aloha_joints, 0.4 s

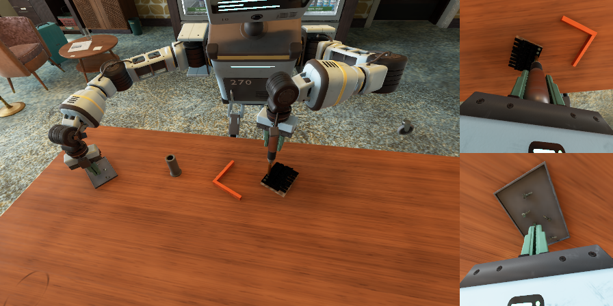R joints 115 67 -97 57 -85 78 135, 523 -628 28, 0 0 -100, -57 82 0, 3. L joints 134 26 -92 100 -78 91 51, 490 82 195, 0 -1 -100, -39 -92 1, 34. Torso joints 350. Base. Camera 997 17 717, -66 -11 -74, -10 99 -5
[2.339, 0.455, -1.610, 1.754, -1.360, 1.583, 0.894, 0.31, 2.001, 1.162, -1.699, 0.990, -1.480, 1.356, 2.357, 0.02, 0.350, 0.000, 0.000, 0.000]

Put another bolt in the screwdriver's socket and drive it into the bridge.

[2.327, 0.455, -1.617, 1.758, -1.372, 1.573, 0.896, 0.00, 2.101, 1.210, -1.646, 1.192, -1.487, 1.491, 2.289, 0.00, 0.350, 0.000, 0.000, 0.000]
